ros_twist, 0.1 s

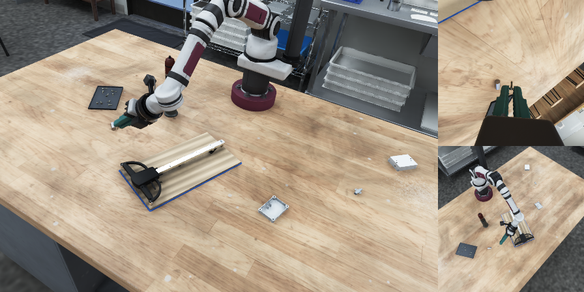R 489 -211 848, 0 -74 -67, 64 -52 57, 6. Camera 1030 378 1448, -68 -33 -66, -50 86 8

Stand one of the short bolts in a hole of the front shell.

twist: {linear: {x: 0.119, y: 0.196, z: -0.001}, angular: {x: -0.66, y: 0.62, z: 1.43}}
gripper: {position: 0.003}
